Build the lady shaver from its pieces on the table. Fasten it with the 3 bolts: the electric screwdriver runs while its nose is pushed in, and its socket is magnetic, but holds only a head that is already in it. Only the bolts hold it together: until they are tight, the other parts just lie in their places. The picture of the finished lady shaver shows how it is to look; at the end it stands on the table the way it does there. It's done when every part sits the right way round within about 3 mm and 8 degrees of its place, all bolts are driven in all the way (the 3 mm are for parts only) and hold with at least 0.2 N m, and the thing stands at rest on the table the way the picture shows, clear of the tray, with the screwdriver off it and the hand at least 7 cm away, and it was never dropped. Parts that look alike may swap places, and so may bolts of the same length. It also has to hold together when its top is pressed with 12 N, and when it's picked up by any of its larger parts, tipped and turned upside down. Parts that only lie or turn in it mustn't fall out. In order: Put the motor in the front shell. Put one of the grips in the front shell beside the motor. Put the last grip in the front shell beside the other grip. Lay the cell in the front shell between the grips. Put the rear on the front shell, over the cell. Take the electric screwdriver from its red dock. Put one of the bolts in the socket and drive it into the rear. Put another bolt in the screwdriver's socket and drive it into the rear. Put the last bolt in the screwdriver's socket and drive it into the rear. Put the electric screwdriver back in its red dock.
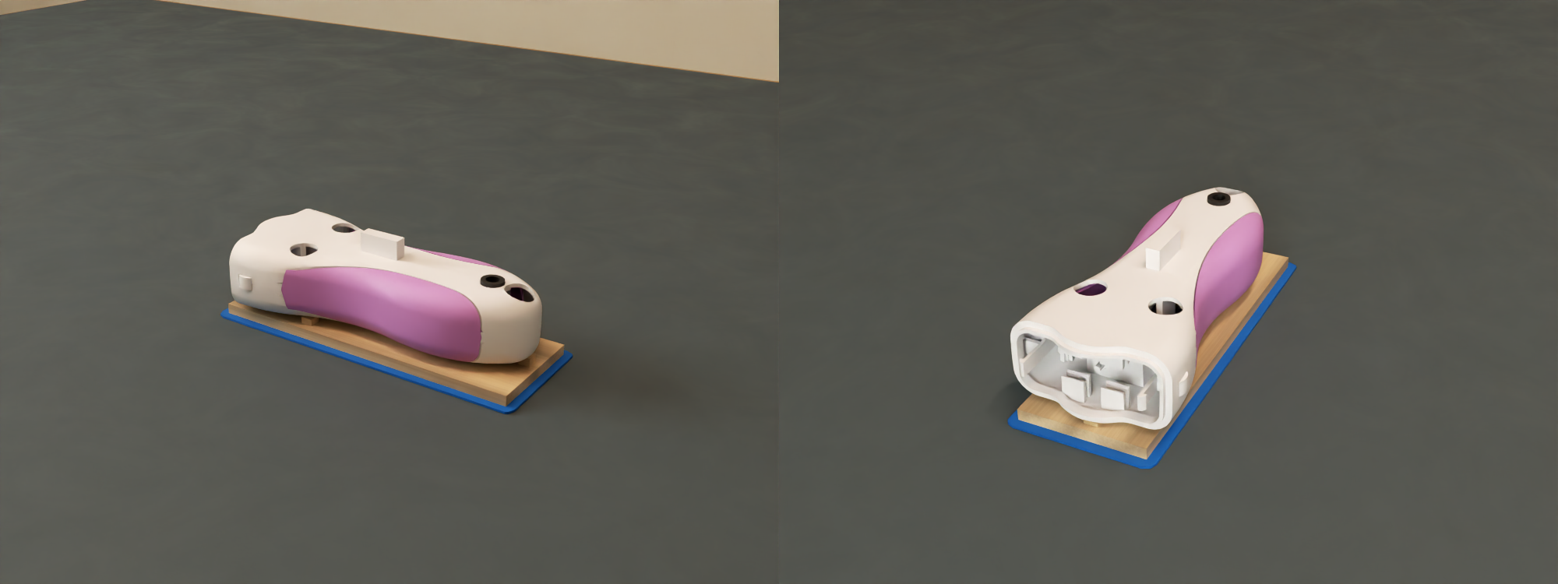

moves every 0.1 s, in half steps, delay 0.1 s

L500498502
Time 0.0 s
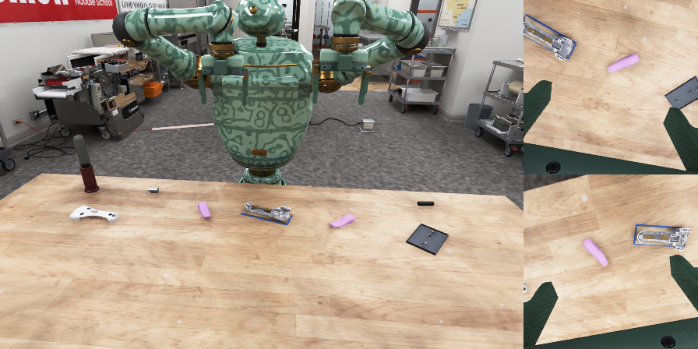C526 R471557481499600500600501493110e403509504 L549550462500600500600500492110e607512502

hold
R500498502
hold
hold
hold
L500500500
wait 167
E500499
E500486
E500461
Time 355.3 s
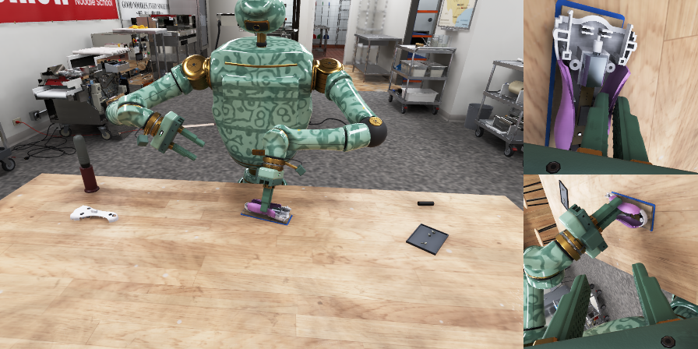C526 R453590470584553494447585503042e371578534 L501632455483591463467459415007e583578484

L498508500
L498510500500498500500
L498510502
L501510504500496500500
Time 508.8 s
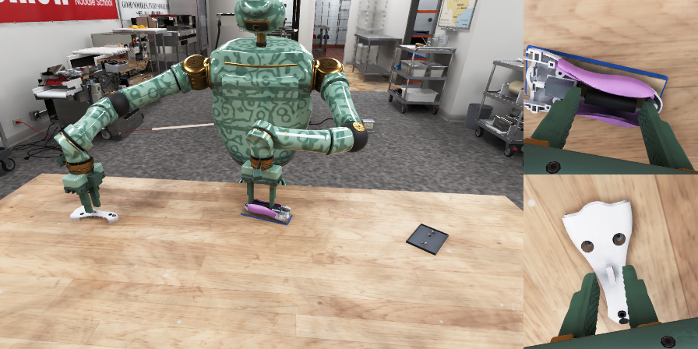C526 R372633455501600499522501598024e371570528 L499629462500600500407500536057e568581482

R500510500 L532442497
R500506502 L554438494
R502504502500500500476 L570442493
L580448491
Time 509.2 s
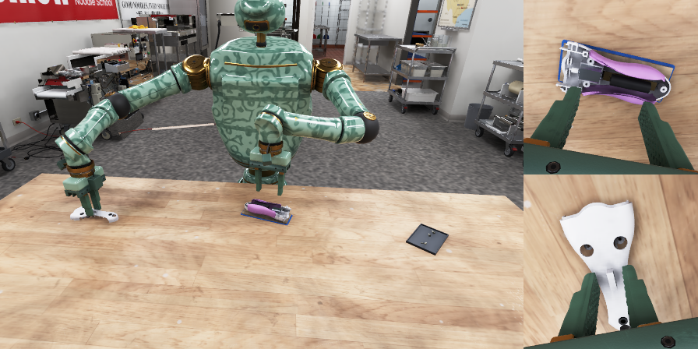C526 R372635455501600499522501598024e371571527 L507617461500600499407500536057e575573480

L584450492
L587450493
L587448495
L587448493e568468528
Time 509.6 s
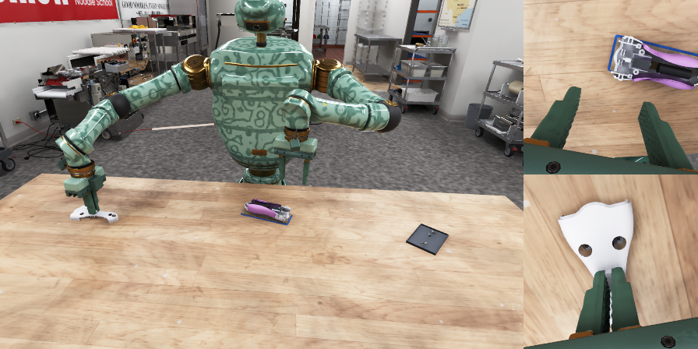C526 R372635455501600499522501598005e371572527 L525606459499600499407500536057e590565483

L589448493
L584452492
L580452491
L566460494
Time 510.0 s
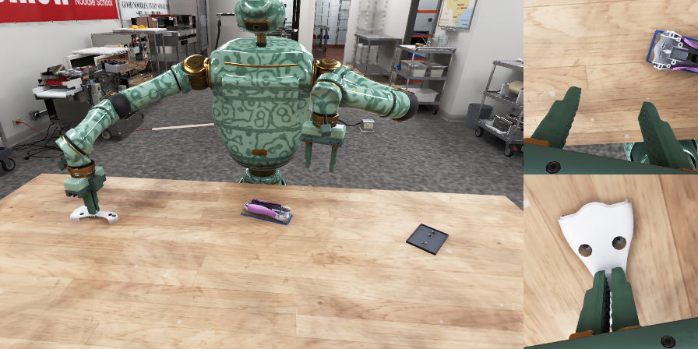C526 R372635455501600499522501598005e371572527 L543596457499600499407500536057e604559489

L547472498
L527484500
hold
L504498501
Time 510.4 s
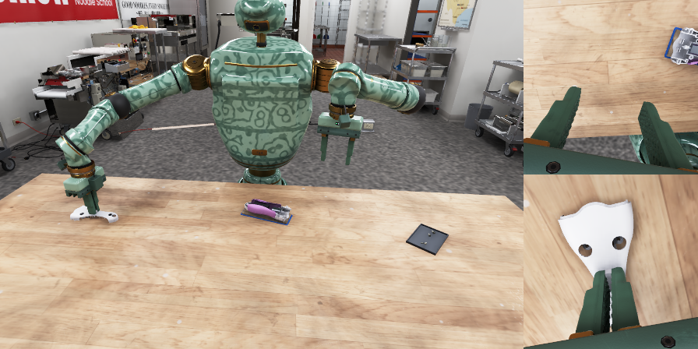C526 R372635455501600499522501598005e371572527 L551591457500600499407500536057e610554494

hold
hold
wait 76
R500492502500498500500
R500476502
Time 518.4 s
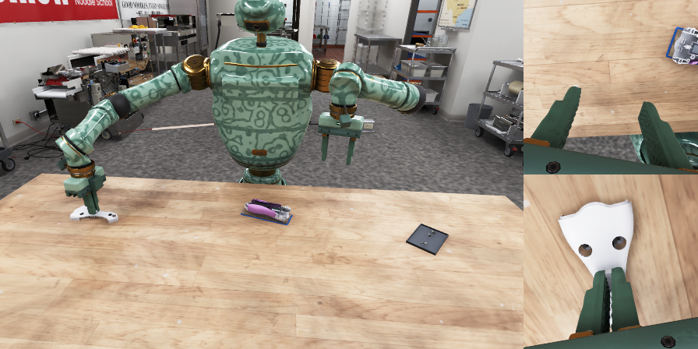C526 R372635455501600499522501598005e371572527 L552591457500600500407500536057e611554494

R510460500500486500500
R532454495500466500500
R556460494500450500500
R580472493498440500500
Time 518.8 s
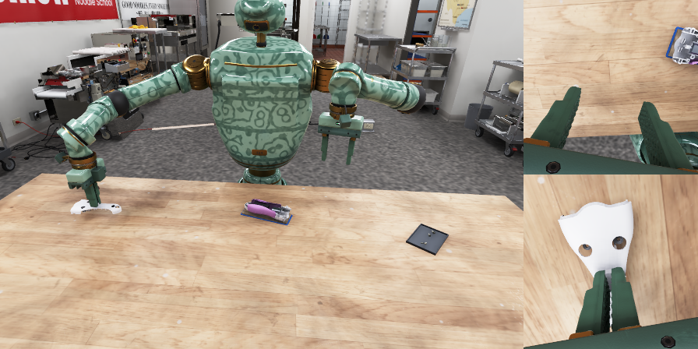C526 R376627455501600499505501600005e371569527 L552591457500600500407500536057e611554494

R594486492500438500500
R601494492500438500500
R600496490500440500500
R600494490500440500500
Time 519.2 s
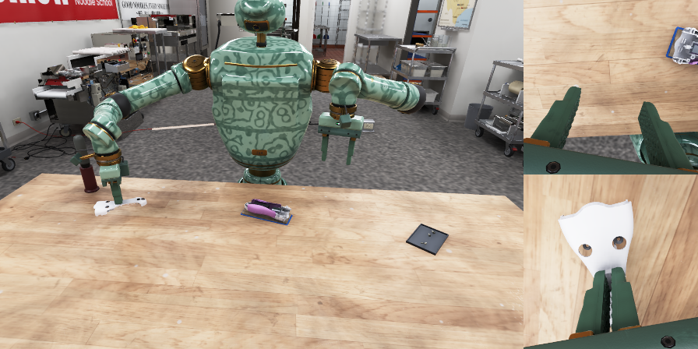C526 R396624453501600499460501592005e373571523 L552591457500600500407500536057e611554494

R601494492500440500500
R599496495500442500500
R599496495500442500500
R601496492500440500500
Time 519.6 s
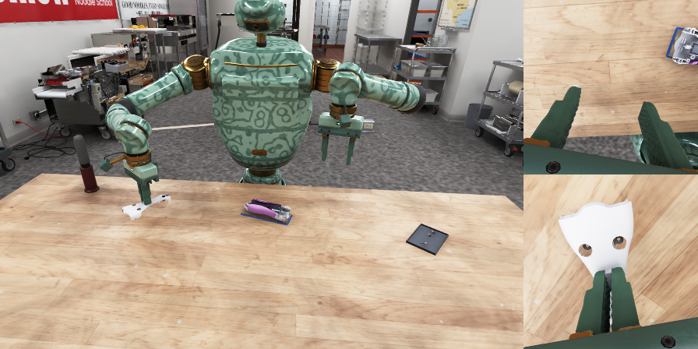C526 R417624451501600500425501566005e380574515 L552591457500600500407500536057e611554494

R602494490500440498500
R600492490500442498500
R598492491498442500500
R598494491498442500500
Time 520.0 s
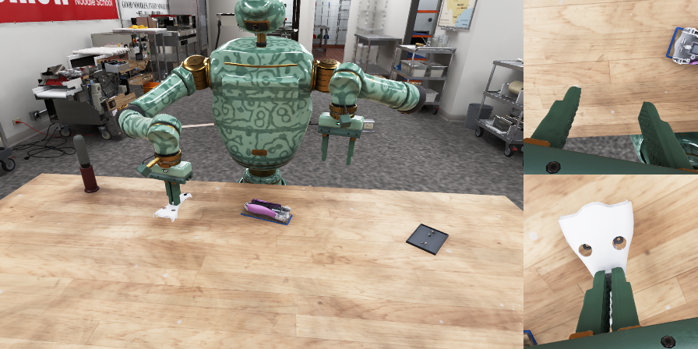C526 R439623449501600500404501527005e391576505 L552591457500600500407500536057e611554494

R598494491500440500500
R599496493500440500500
R599496493500440498500
R598496491498442498500
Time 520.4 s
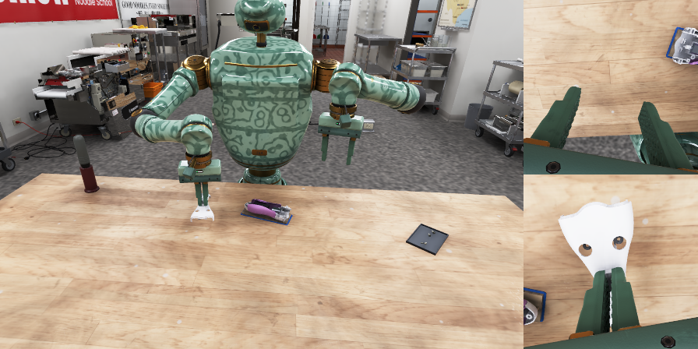C526 R460622447501600501402501483005e406578497 L552591457500600500407500536057e611554494

R596496491498442500500
R599496493498440500500
R599494493498440498500
R596494491498440498500
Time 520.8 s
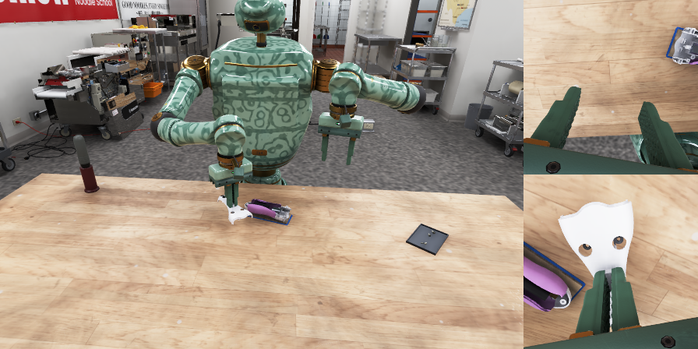C526 R481621445500600501419501442005e423578491 L552591457500600500407500536057e611554494

R592494492500440500500
R589496493500440500500
R571498497498448498500
R541502501498464498500
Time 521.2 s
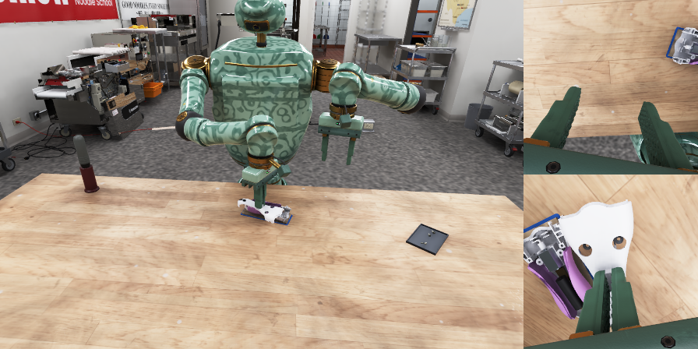C526 R500621444500600502451502413005e443576489 L552591457500600500407500536057e611554494

R515504503498478498500
R503502503 L498498500
R500500502500498500500
hold
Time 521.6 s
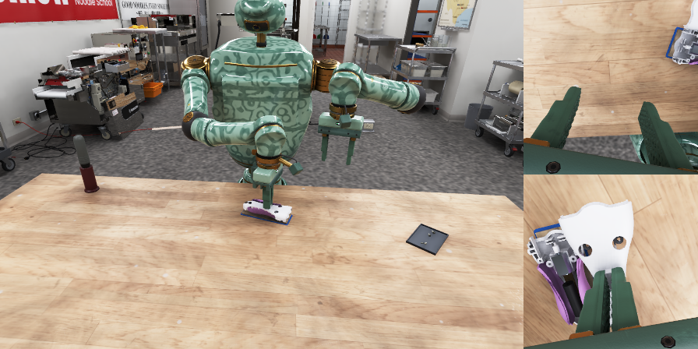C526 R503621444500600501464501407005e448577490 L551591457500600500407500536057e611554494

hold
hold
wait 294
R501498512500498502500
R502498526501498504500
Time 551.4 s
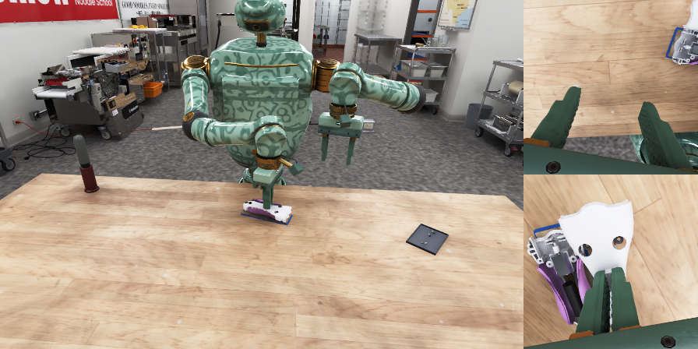C526 R503621444500600501464501407005e449577490 L551591457500600500407500536057e611554494

R502500538501500504500
R501500543503500505500
R502502545503500505500
R503502544503500505500
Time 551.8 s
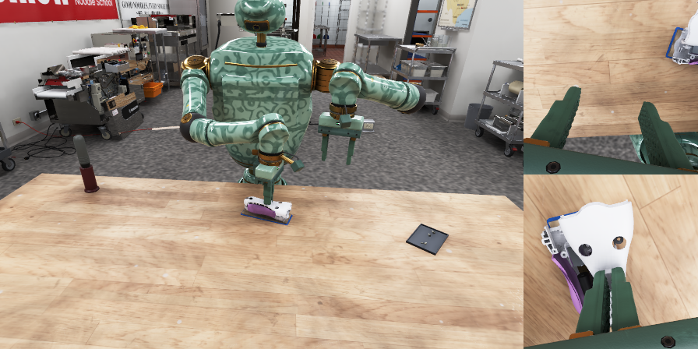C526 R504621451497600501465500407005e446578490 L551591457500600500407500536057e611554494

R504508538503500505500
R502516528
R501518516502500502500
R499516506
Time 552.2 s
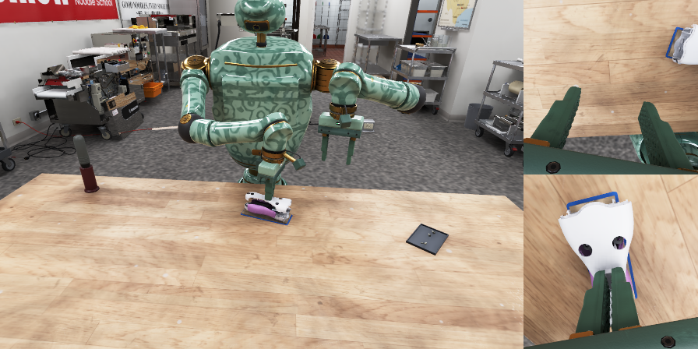C526 R505623459494600503465500406005e445579490 L552591457500600500407500536057e611554494

R500510502
R500508502
R500506502
R500504502
